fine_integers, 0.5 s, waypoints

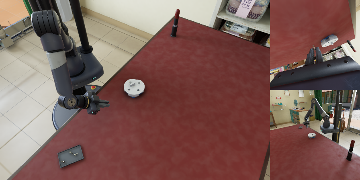R 451 47 89, 8 78 -62, -97 22 14, 8. Base. Camera 1037 -154 966, -52 34 -78, 54 84 0
45148,4722,8890,-14336,19189,8476,837,0,0,0

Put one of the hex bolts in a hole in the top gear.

40462,19263,9376,-14639,13497,11242,0,6,-9,0
